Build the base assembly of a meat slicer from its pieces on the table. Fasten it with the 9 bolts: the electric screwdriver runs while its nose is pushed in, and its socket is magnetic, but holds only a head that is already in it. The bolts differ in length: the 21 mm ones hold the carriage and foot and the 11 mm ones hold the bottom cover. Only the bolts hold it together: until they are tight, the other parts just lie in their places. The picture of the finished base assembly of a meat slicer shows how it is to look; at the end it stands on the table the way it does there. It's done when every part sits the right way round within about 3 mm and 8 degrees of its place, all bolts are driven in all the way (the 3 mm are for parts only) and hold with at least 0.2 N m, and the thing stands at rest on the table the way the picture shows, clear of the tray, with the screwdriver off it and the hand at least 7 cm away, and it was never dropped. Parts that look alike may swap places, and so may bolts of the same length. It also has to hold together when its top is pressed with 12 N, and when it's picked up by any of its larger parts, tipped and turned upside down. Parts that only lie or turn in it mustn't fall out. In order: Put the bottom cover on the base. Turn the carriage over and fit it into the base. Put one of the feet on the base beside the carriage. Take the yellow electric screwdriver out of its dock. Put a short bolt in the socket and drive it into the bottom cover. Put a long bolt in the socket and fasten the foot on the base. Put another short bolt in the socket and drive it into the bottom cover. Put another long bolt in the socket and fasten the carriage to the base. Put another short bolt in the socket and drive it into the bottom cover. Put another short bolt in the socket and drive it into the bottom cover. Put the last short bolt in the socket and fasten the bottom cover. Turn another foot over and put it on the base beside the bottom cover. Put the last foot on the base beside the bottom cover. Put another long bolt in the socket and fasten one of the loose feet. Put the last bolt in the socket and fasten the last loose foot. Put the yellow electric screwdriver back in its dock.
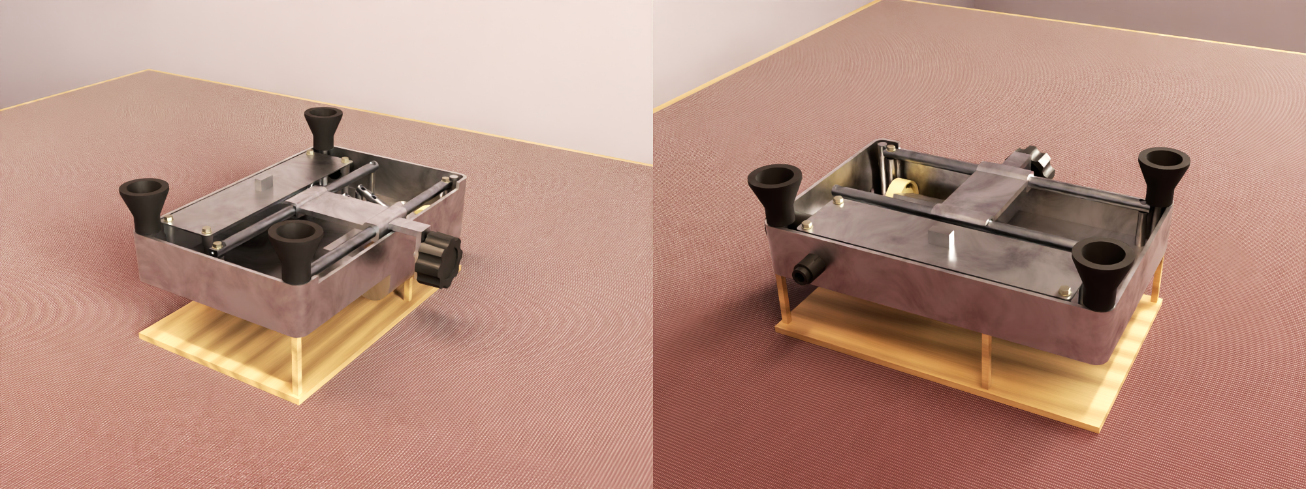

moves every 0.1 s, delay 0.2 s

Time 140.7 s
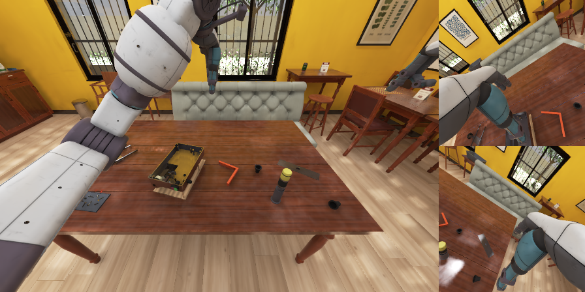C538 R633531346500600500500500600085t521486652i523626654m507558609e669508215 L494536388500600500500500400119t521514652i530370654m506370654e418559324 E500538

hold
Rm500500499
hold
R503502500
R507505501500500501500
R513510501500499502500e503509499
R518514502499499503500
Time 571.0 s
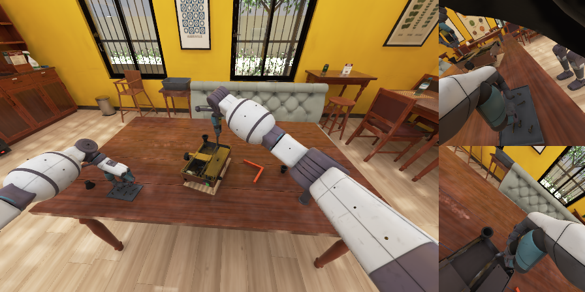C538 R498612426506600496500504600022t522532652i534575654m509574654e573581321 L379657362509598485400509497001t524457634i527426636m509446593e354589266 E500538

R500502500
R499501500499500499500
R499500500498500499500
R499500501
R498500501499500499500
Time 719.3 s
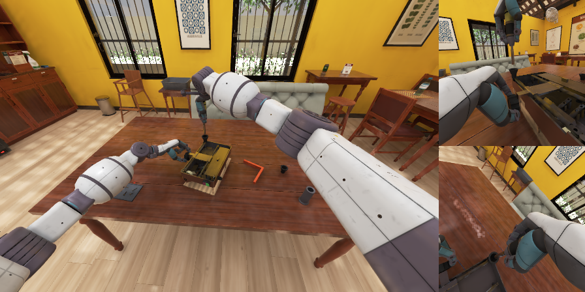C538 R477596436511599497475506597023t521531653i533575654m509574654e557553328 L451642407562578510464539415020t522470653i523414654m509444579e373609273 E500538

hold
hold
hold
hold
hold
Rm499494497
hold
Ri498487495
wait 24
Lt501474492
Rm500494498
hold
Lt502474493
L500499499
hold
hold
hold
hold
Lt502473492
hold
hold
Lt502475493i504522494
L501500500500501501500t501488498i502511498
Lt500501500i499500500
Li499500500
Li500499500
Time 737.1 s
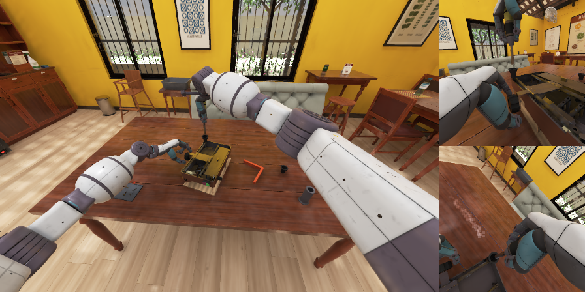C538 R477596436511599497475506597023t521531652i533574654m508573654e556553328 L451643407561578509463538415037t522482653i521403655m509446593e373609274 E500538

L494490499e493493499
L491485498
L488483498
L486480497
L485479496
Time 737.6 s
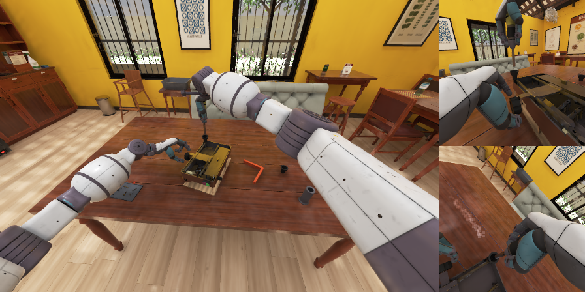C538 R477596436511599497475506597023t521531652i533574654m508573654e556553328 L449639406561578509463538415037t522482653i521403655m509446593e370606273 E500538

L483478494
L481479492
L482482490
L484485490
L488490492
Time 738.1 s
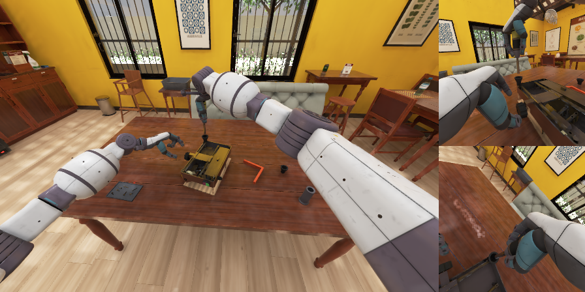C538 R477596436511599497475506597023t521531652i533574654m508573654e556553328 L440627403561579509463538415037t522482653i521403655m509446593e362601269 E500538

L491493494e492494494
L496497496
hold
hold
hold
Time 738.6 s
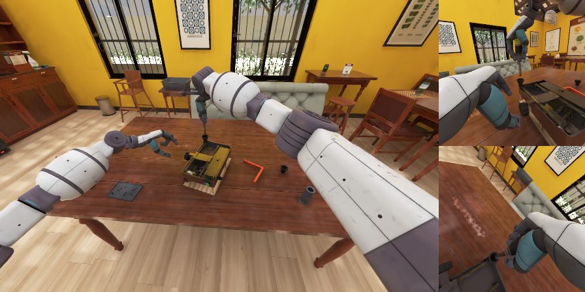C538 R477596436511599497475506597023t521531652i533574654m508573654e557553328 L435623400561578509463539415037t522482653i521403655m509446593e359598266 E500538

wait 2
Lt500501501i500497501
Lt499509501i499488501
Lt500519501i500477500
Lt500525499i500475498
Lt501519499i501484498
Lt500515498i501490498
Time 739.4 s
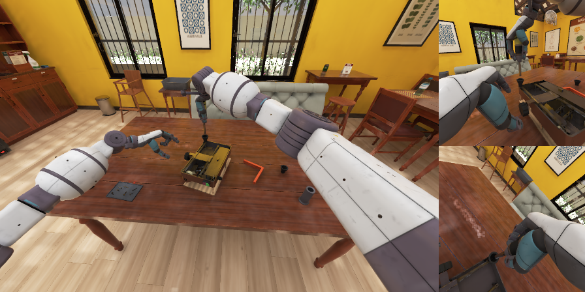C538 R477596436511599497475506597023t521531652i533574654m508573654e557553328 L435623400561578509463538415059t521495655i521385656m509446593e359598266 E500538

hold
hold
hold
hold
hold
hold
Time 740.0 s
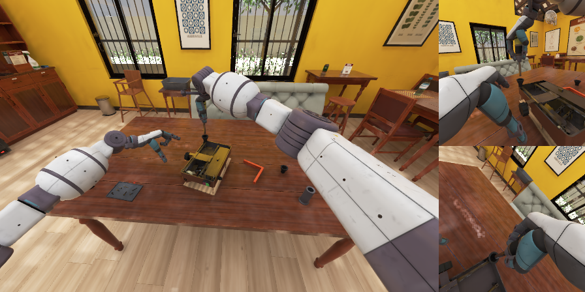C538 R477596436511599497475506597023t521531652i533574654m508573654e557553328 L435623400561578509463538415085t521514652i522371653m509446593e359598266 E500538

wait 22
Lt500495501i500501500
L498500499500501500500t500492502i500504501
L497500499500503500500t500489502i500507502
L495502498500506501500t500489501i500509501
L494503498500509502500t500492500i500510501
L490504498499512503500t500495500i500510500
L488505497499515504500t500502499i500510500
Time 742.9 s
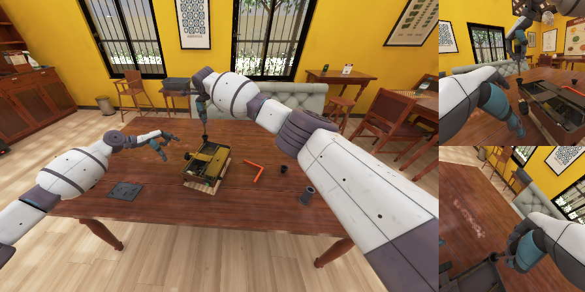C538 R477596436511599497475506597023t521531652i533574654m508573654e557553328 L433624399561579505458538418069t521502654i522380655m509446593e361599268 E500538

L487506496499517504500t500513498i500511500
L487506495500518504500i500511495
L487506495500519504500t500507499i501511489
L486505495500519504500i502509484
L487505495500518504500i502508485
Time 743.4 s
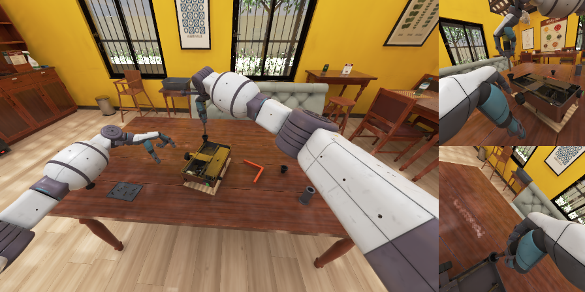C538 R477596436511599497475506597023t521531652i533574654m508573654e557553328 L428627397556582491437535431067t522508653i522396654m509446593e366598276 E500538

L487507495500518505500i502509491e514484526
L487507494500518505500i501510497
L487506494500519505500i501510500
L488506494501519505500i501510500
L488507494501518505500i501507500
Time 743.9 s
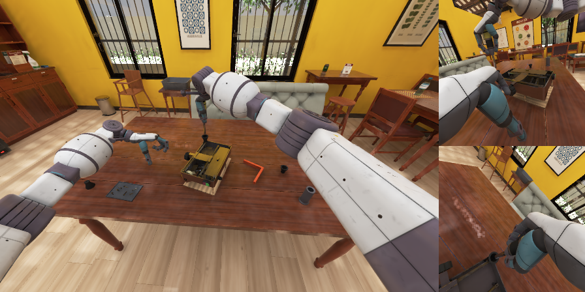C538 R477596436511599497475506597023t521531652i533574654m508573654e557553328 L420630394545586475416531455061t521510653i525412635m509446593e373591288 E500538

L487506493501518504500t500493502i501502499m500500499
L488506493502519504500t500482503i501506497m500500496
L488506493502519504500t500472502i502510494
L488507493502519505500t501473501i502512494m500500496
L488507492502518505500t501481499i502509496m500500496
